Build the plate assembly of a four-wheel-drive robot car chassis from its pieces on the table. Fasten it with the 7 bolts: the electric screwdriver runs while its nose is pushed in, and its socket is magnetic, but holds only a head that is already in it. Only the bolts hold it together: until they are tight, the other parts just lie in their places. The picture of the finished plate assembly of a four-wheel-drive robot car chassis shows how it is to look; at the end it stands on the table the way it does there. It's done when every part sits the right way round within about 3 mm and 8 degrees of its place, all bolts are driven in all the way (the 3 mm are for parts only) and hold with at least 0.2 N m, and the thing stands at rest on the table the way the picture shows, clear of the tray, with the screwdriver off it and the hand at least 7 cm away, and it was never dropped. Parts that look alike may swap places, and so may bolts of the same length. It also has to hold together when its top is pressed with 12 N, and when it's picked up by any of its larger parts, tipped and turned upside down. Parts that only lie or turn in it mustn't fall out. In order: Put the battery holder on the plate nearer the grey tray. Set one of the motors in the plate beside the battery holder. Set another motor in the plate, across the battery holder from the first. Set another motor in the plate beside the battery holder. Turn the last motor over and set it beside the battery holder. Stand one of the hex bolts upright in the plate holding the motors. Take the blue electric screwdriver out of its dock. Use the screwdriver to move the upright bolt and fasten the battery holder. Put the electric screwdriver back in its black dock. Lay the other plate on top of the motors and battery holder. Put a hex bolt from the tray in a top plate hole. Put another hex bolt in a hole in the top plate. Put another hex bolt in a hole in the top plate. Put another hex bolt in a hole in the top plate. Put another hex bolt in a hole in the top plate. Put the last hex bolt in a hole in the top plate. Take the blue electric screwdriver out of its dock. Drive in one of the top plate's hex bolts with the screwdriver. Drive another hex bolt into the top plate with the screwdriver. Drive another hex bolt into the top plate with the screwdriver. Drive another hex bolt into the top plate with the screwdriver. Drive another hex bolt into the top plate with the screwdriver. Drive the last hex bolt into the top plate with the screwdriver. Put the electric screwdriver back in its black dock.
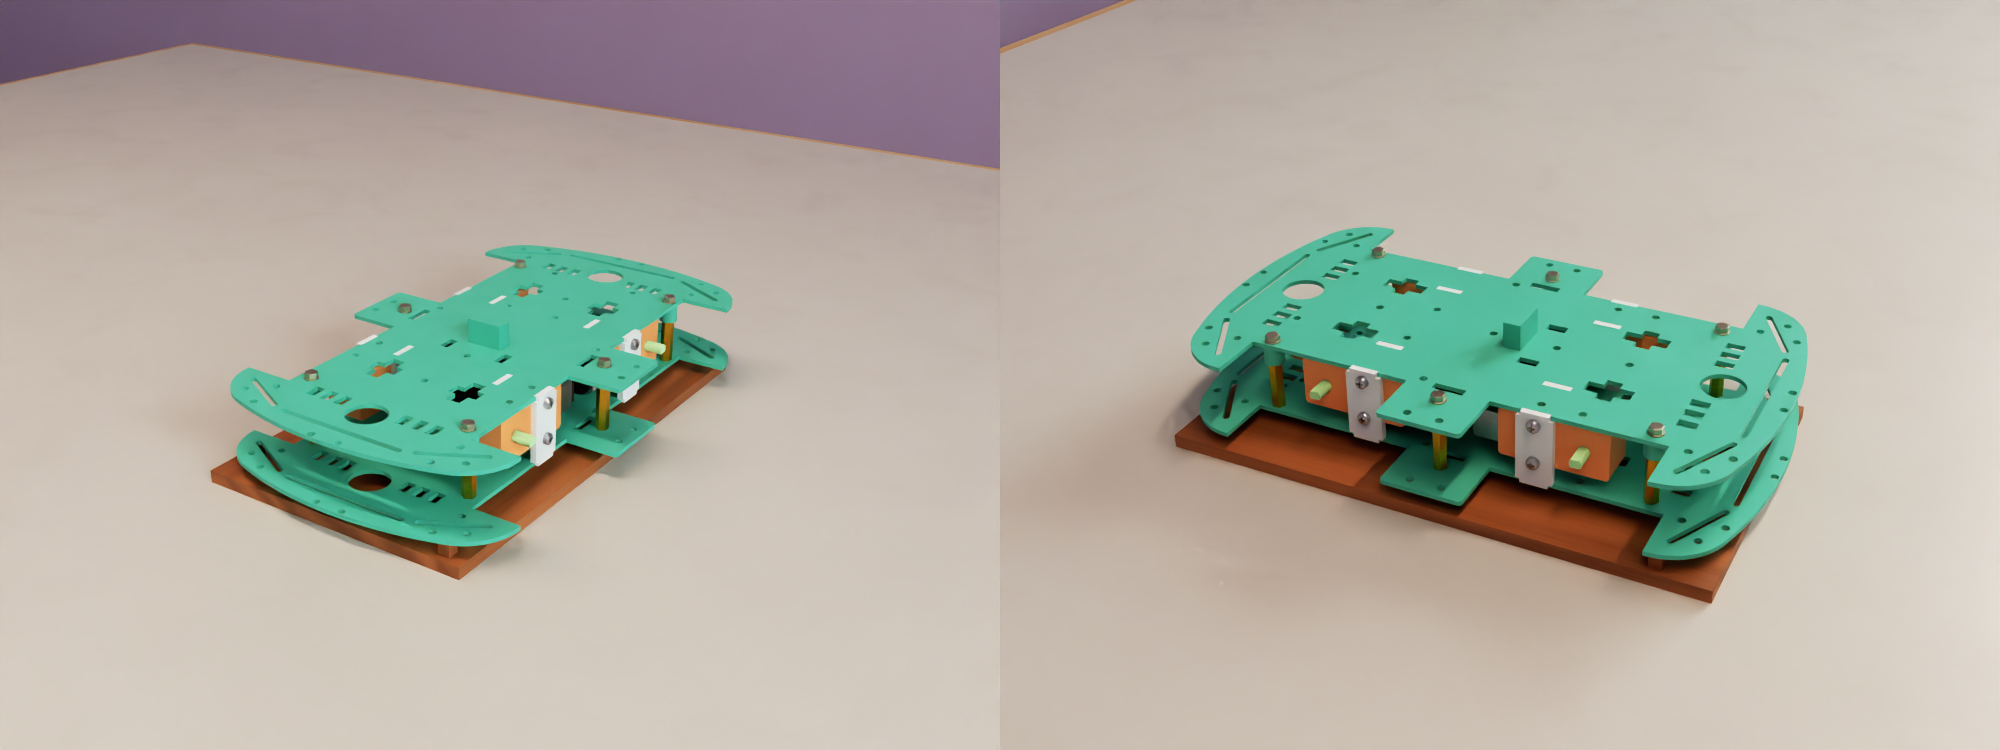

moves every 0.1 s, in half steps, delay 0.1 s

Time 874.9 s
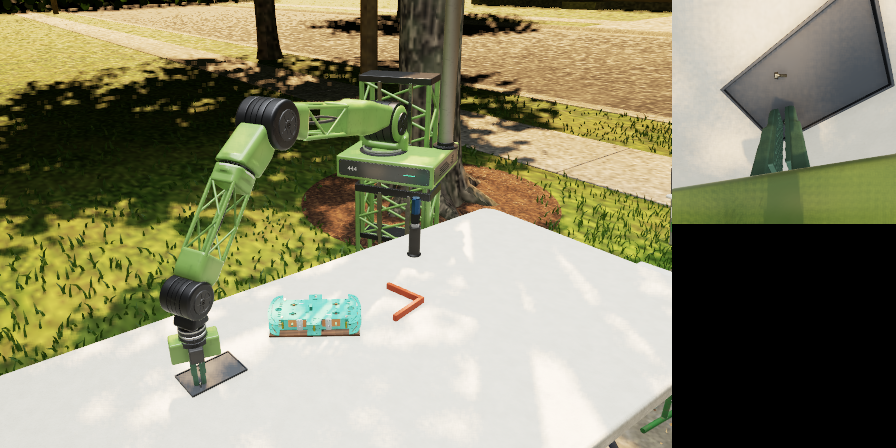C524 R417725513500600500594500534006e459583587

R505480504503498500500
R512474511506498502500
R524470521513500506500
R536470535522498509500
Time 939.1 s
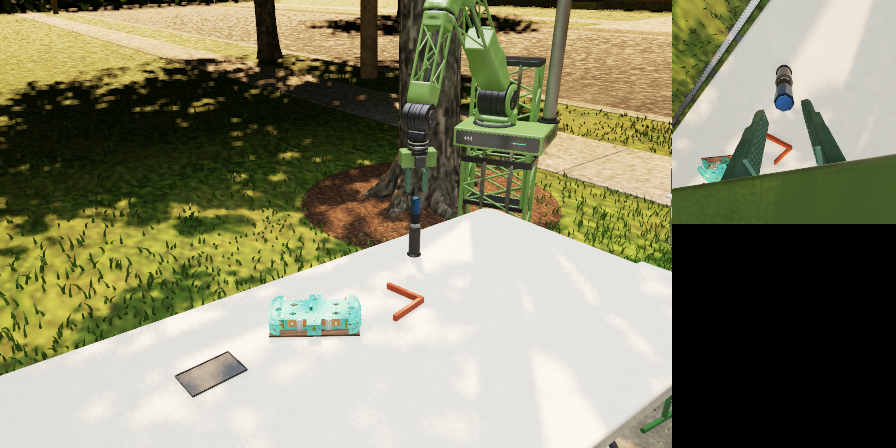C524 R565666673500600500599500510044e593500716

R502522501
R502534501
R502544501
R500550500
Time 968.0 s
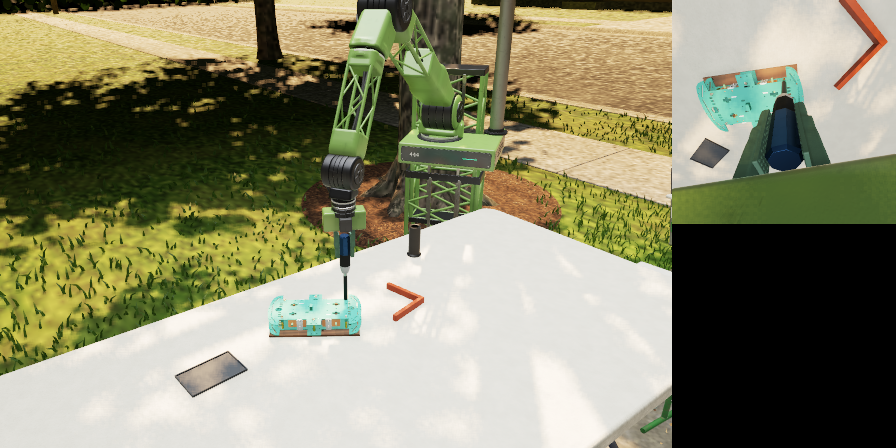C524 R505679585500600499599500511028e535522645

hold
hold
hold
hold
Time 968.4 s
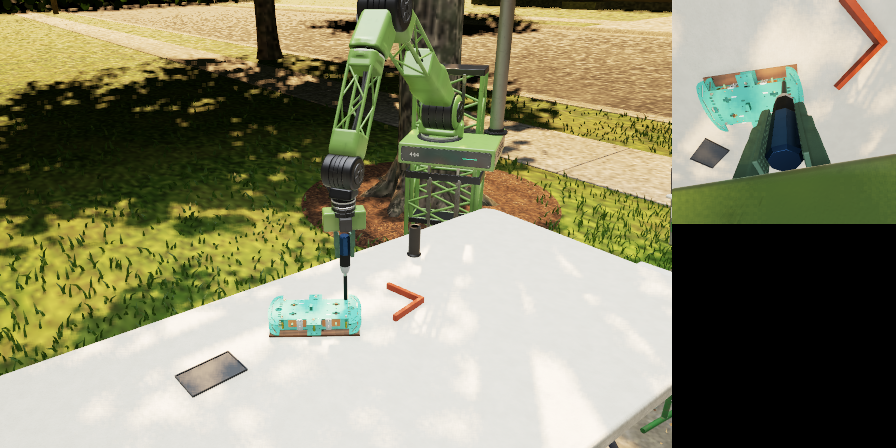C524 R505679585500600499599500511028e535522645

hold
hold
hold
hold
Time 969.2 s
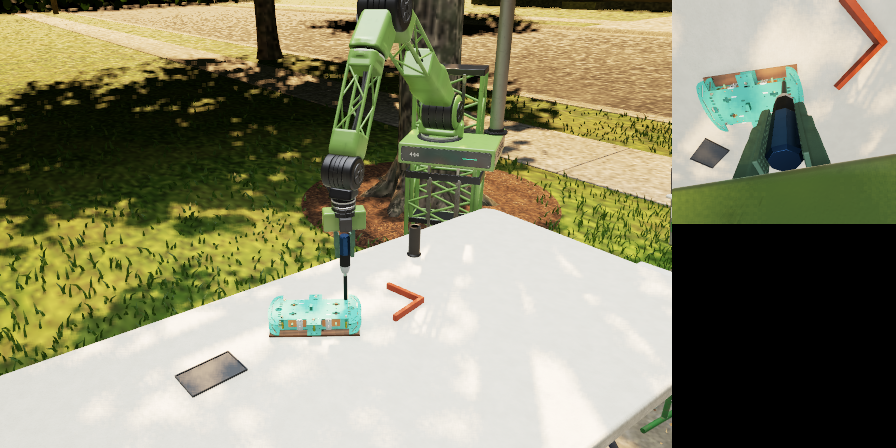C524 R505679585500600499599500511028e535522645

hold
hold
hold
hold
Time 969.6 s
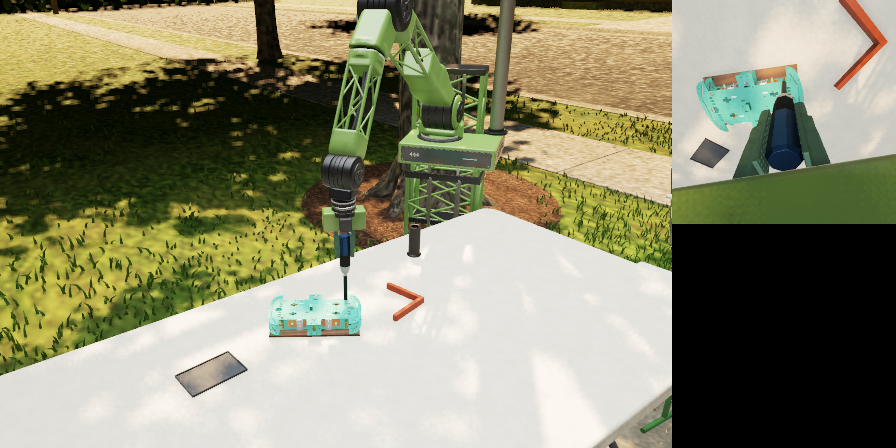C524 R505679585500600499599500511028e535522645

hold
hold
hold
hold
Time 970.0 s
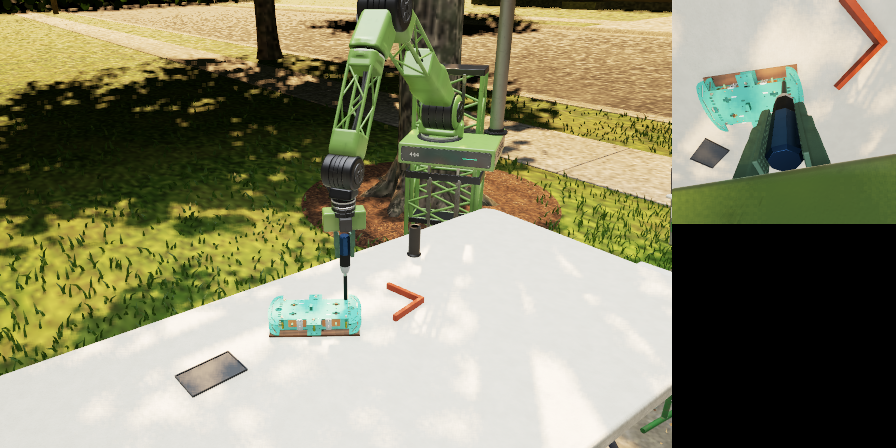C524 R505679585500600499599500511028e535522645

hold
hold
hold
hold
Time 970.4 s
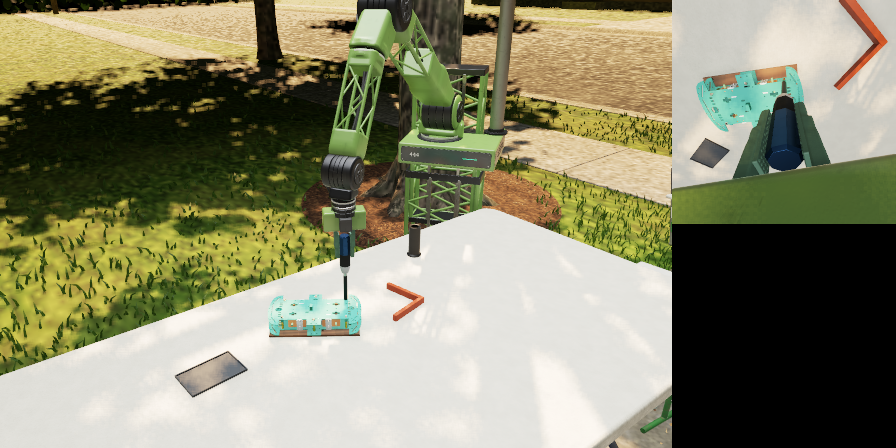C524 R505679585500600499599500511028e535522645

hold
hold
hold
hold
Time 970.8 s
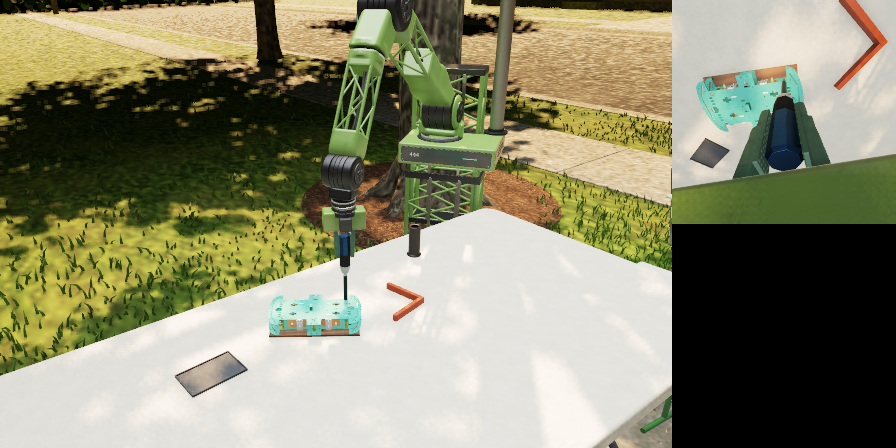C524 R505679585500600499599500511028e535522645

hold
hold
hold
hold
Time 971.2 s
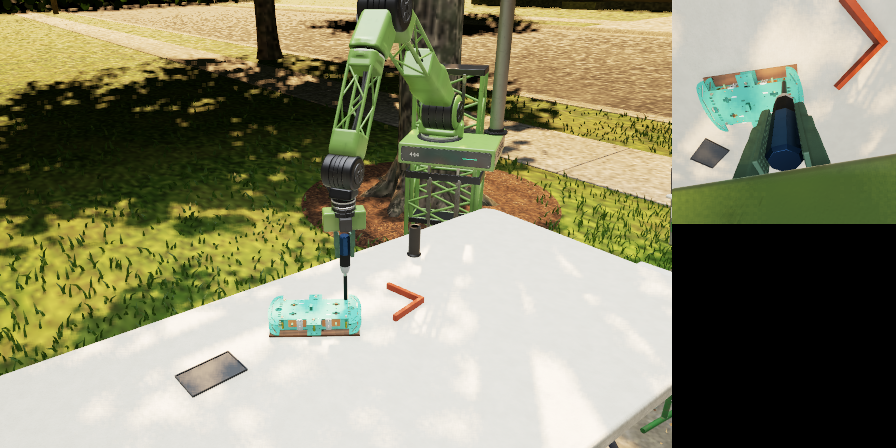C524 R505679585500600499599500511028e535522645

hold
hold
hold
hold
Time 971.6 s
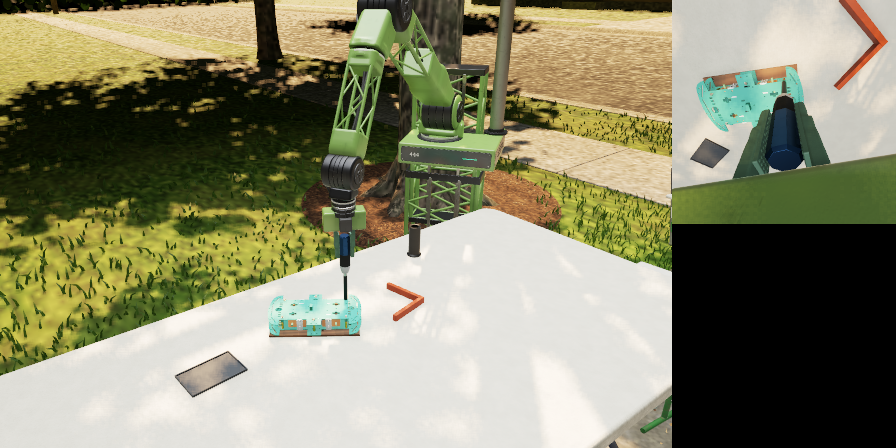C524 R505679585500600499599500511028e535522645

hold
hold
hold
hold
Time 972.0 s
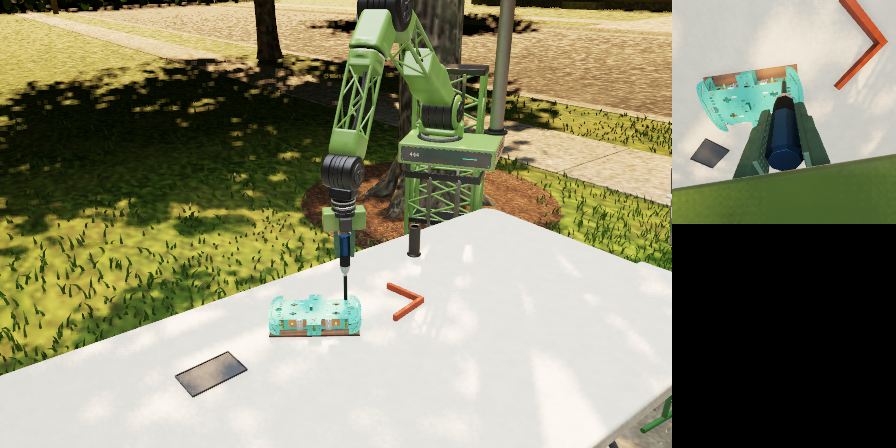C524 R505679585500600499599500511028e535522645

hold
hold
R500506500
R500502500
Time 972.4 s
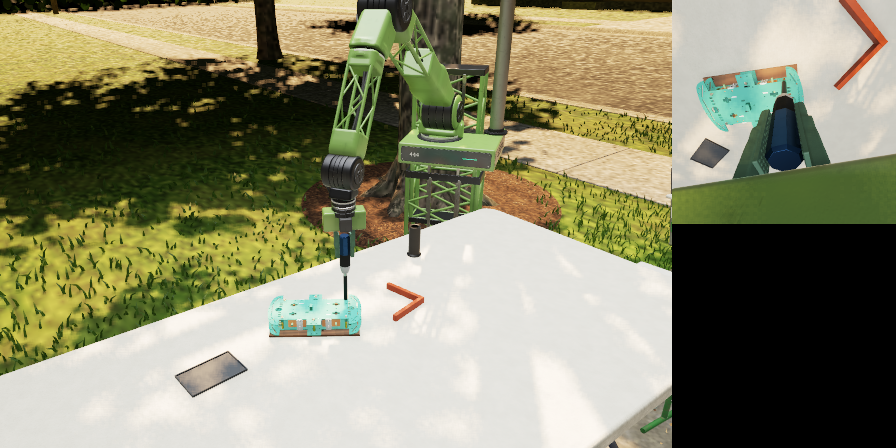C524 R505679585500600499599500511028e535522645

R499500502
R499500502
hold
R500502500
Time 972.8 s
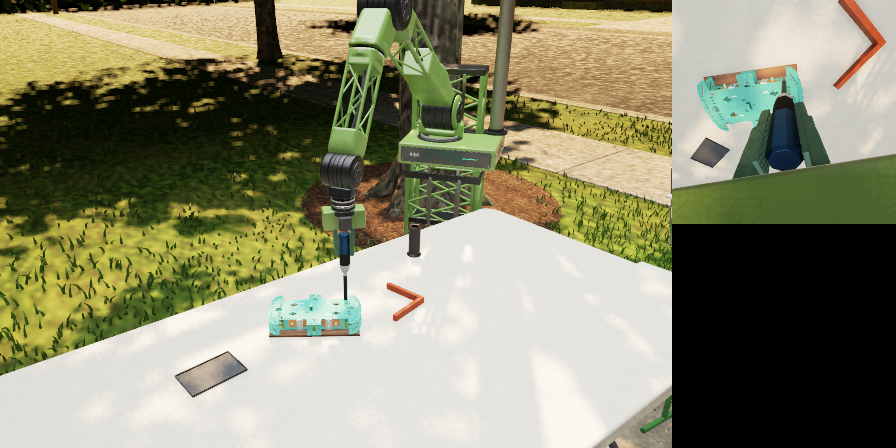C524 R505678585501600499599499511028e535521646

R500504500
R499506502
R499508502
R499508502
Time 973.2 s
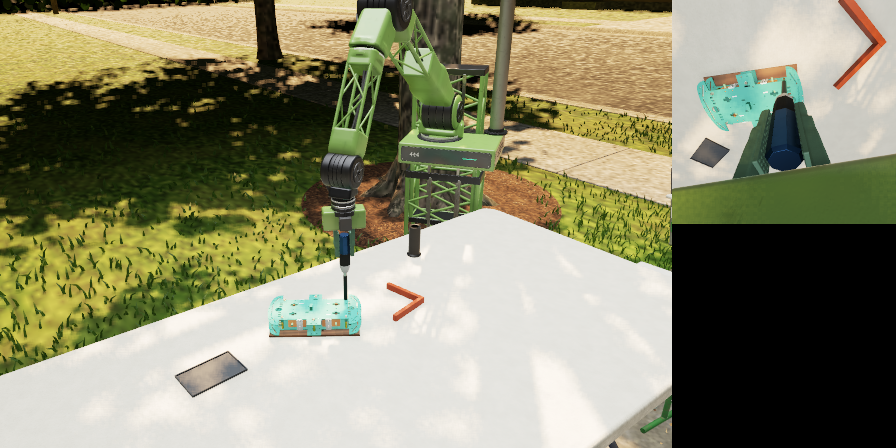C524 R505679585501600499599499511028e535521646

R500508500
R500508500
R500510500
hold
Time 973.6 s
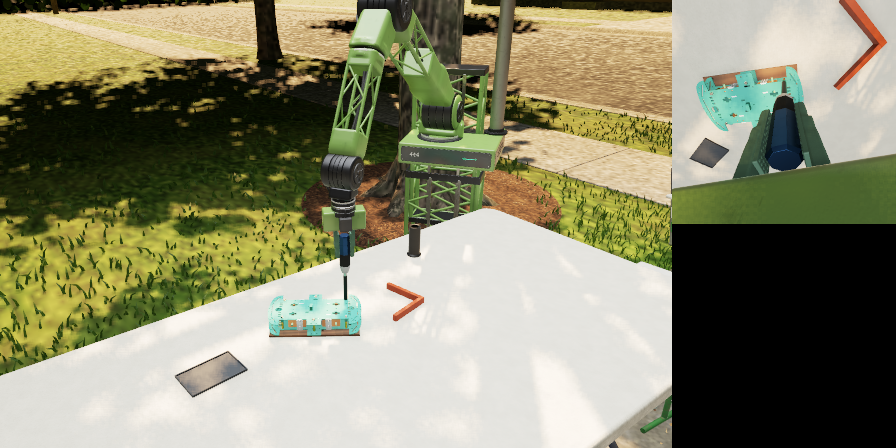C524 R505679585501600499599500511028e535522645

hold
hold
hold
hold
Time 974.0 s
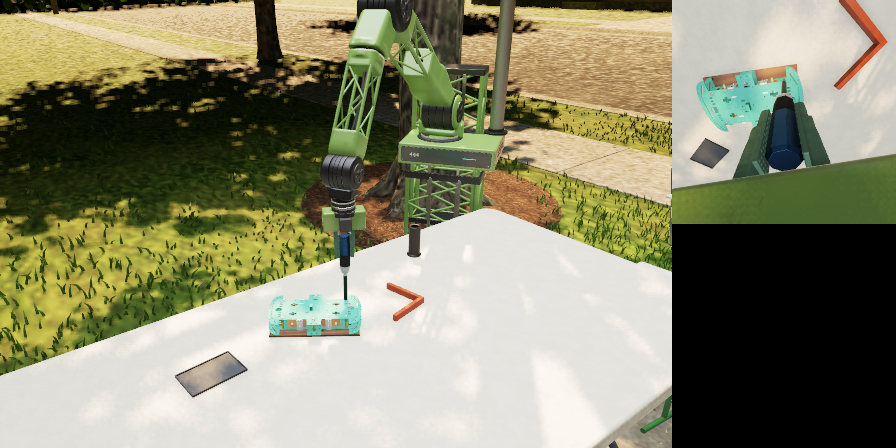C524 R505679585501600499599500511028e535522645

hold
hold
R499506502
R499502502
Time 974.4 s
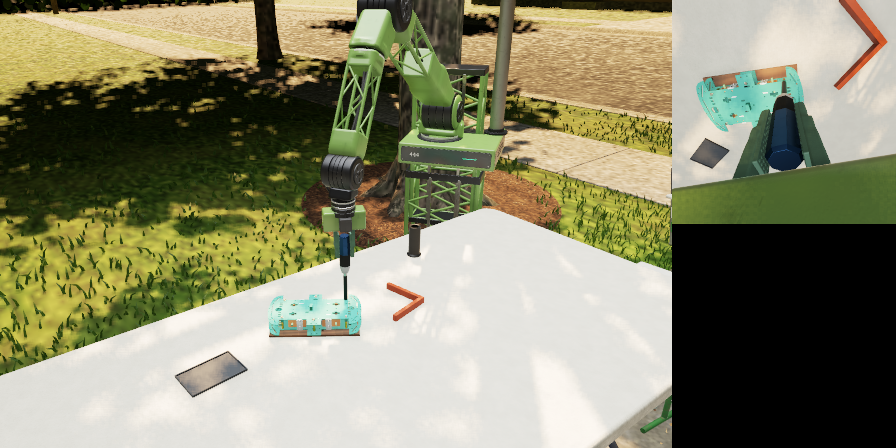C524 R505679585501600499599500511028e535522645

R500500500
R500500500
R500500500
hold
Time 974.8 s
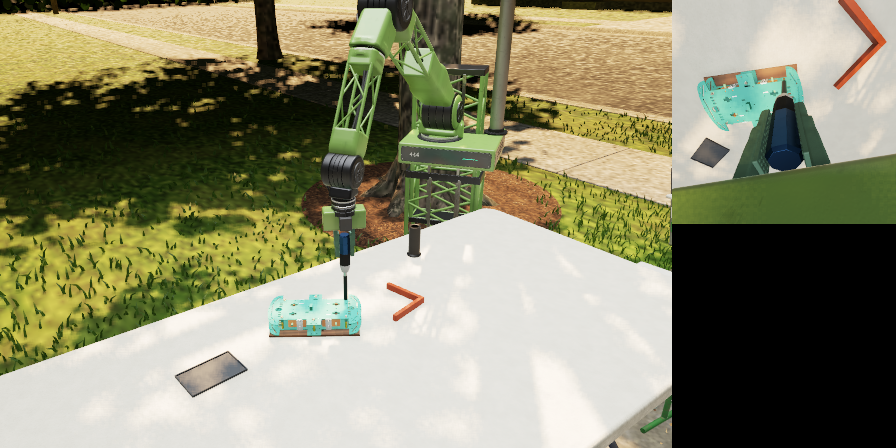C524 R505678585500600499599500511028e535521646

hold
hold
hold
hold
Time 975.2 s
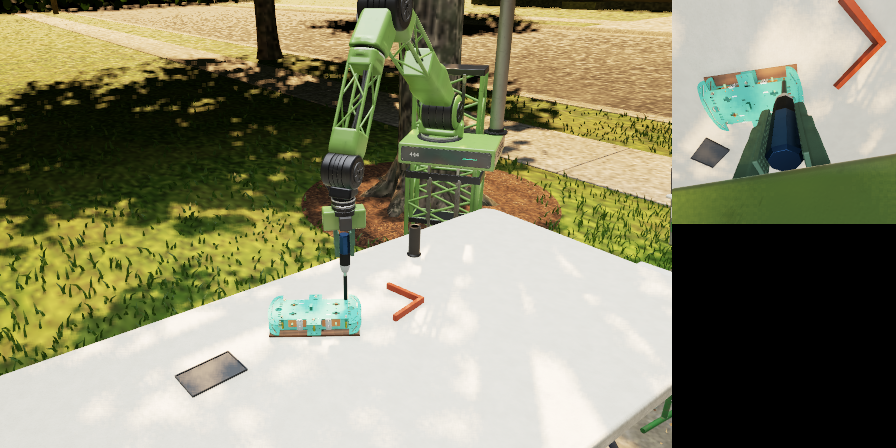C524 R505678585501600499599500511028e535521646

hold
hold
hold
hold
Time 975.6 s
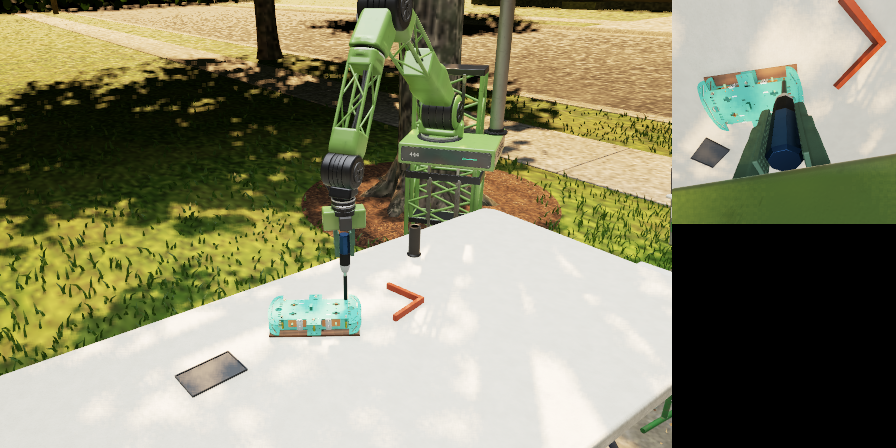C524 R505678585500600499599500511028e535521646

hold
hold
hold
hold
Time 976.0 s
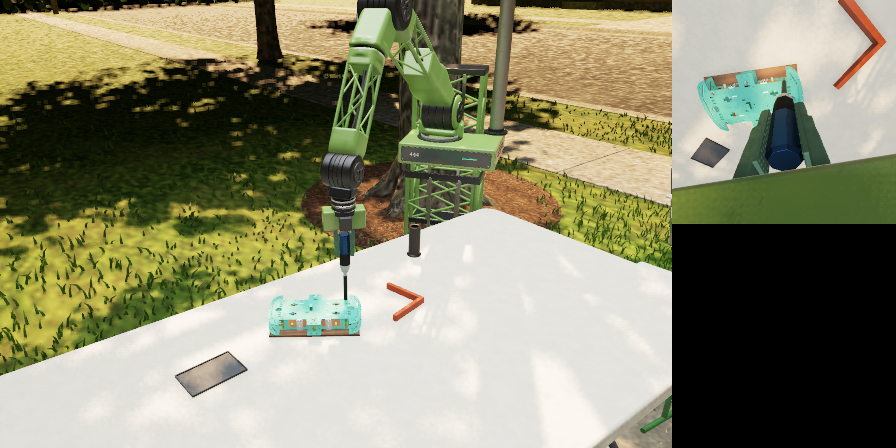C524 R505678585500600499599500511028e535521646

hold
hold
hold
hold
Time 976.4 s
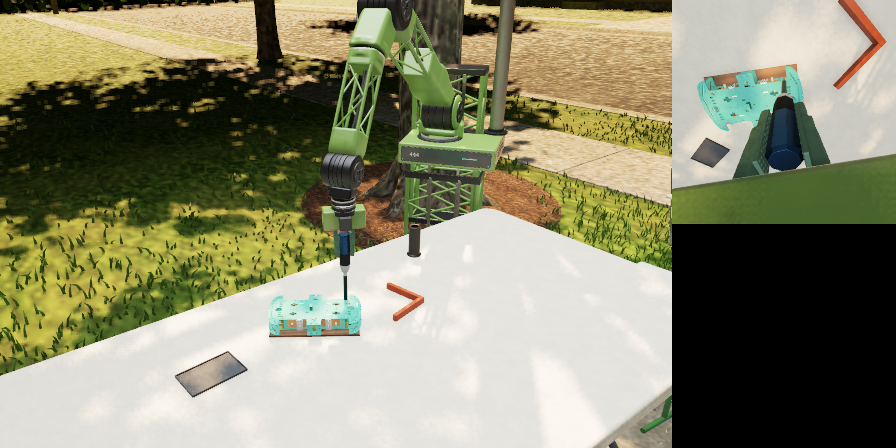C524 R505678585500600499599500511028e535521646

hold
hold
hold
hold
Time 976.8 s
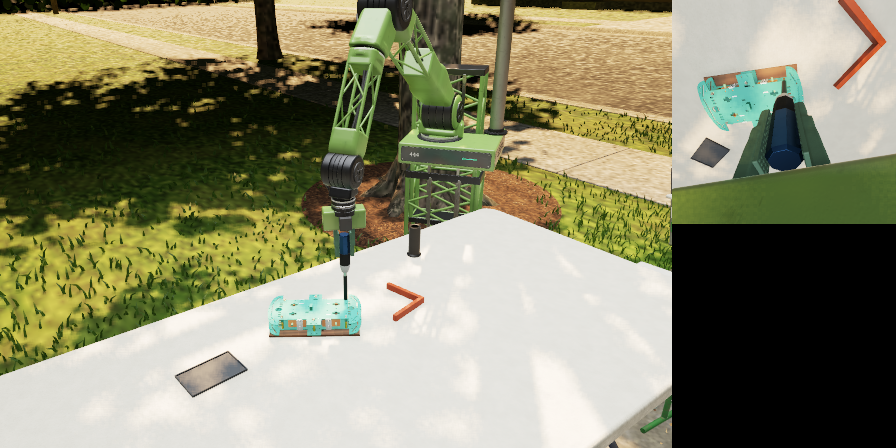C524 R505678585500600499599500511028e535521646

hold
hold
hold
hold
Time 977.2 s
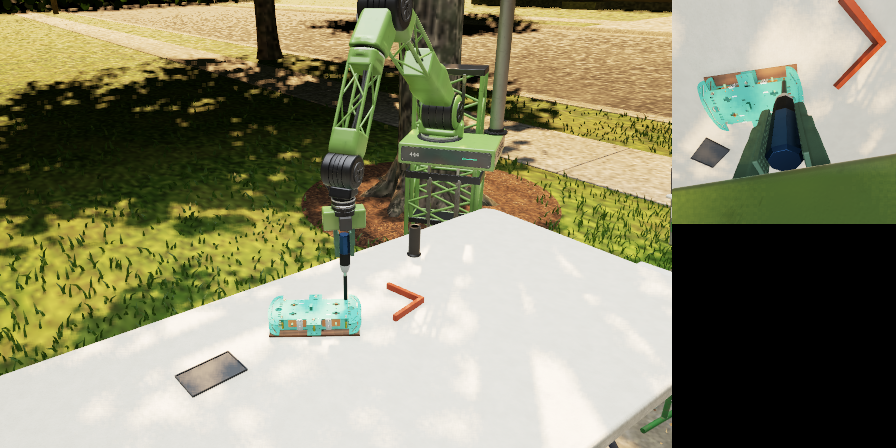C524 R505678585500600499599500511028e535521646

hold
hold
hold
hold
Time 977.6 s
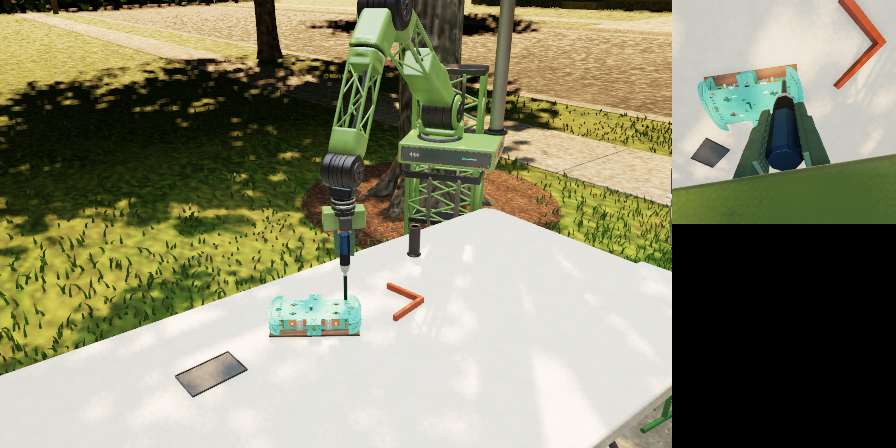C524 R505678585500600499599500511028e535521646

hold
hold
hold
hold
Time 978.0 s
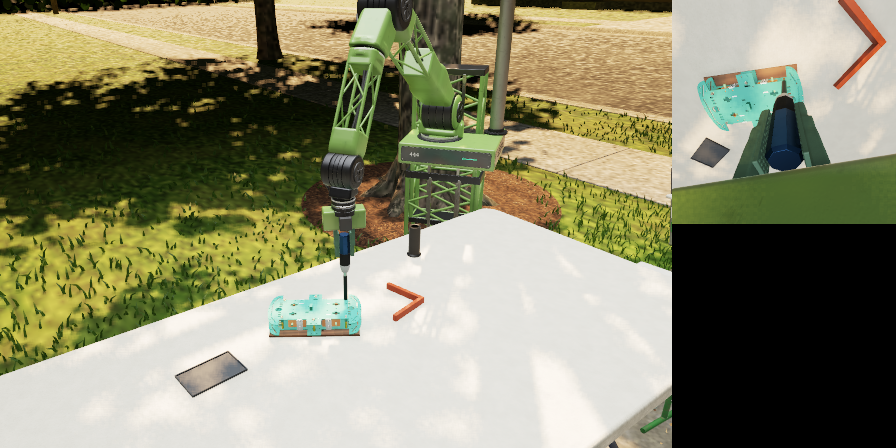C524 R505678585500600499599500511028e535521646

hold
hold
hold
hold
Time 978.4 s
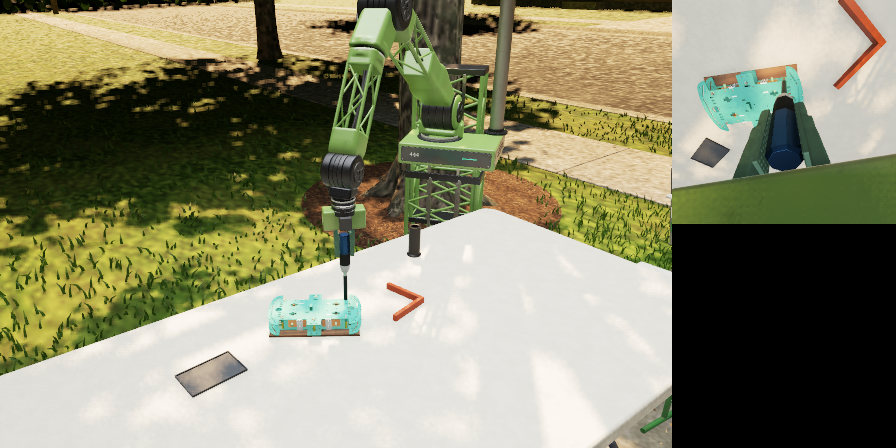C524 R505678585500600499599500511028e535521646

hold
hold
hold
hold
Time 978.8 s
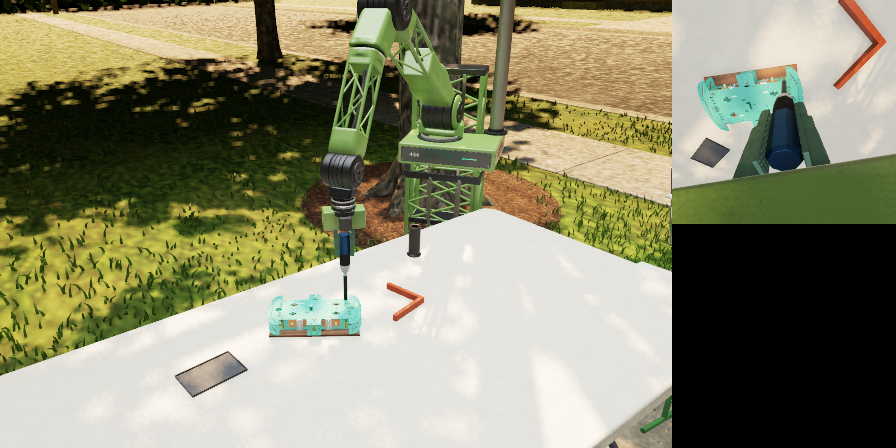C524 R505678585500600499599500511028e535521646

hold
hold
hold
hold
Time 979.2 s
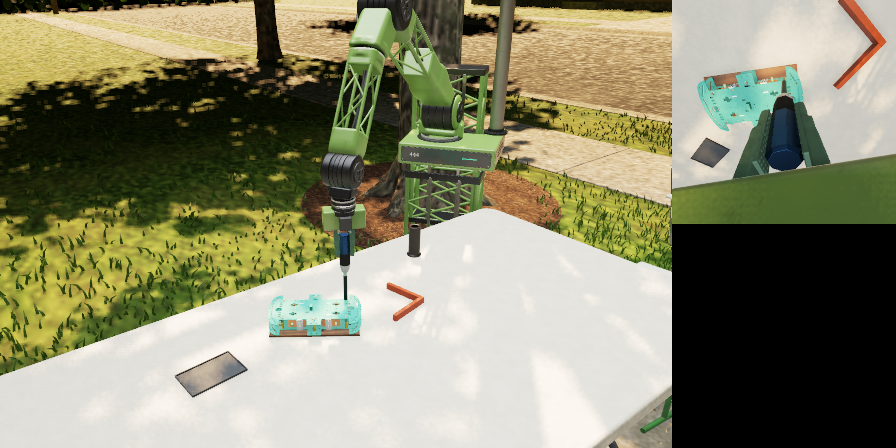C524 R505678585500600499599500511028e535521646

hold
hold
hold
hold
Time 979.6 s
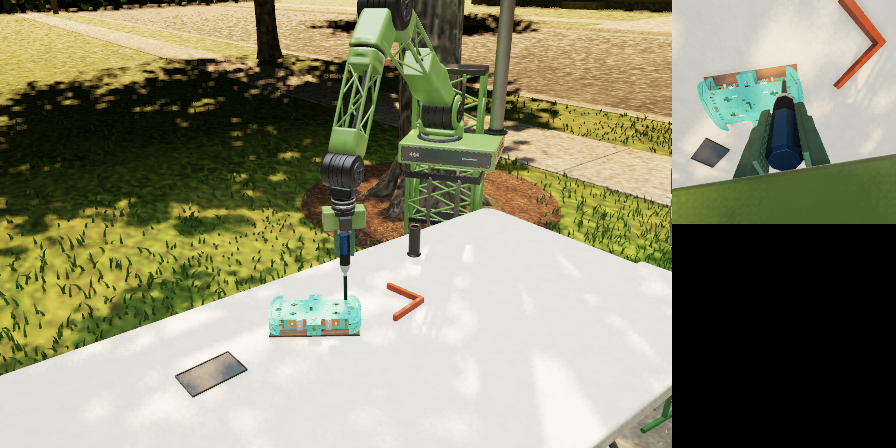C524 R505678585500600499599500511028e535521646

hold
hold
hold
hold
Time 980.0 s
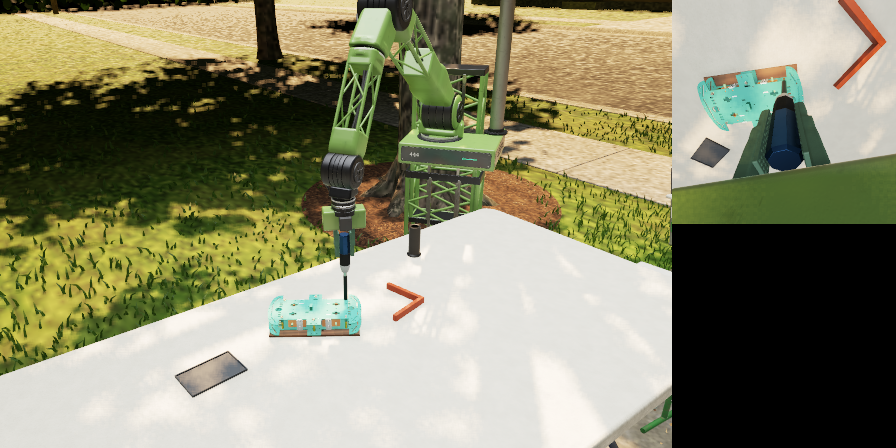C524 R505678585500600499599500511028e535521646

hold
hold
hold
R500500500
R501500496504502501500
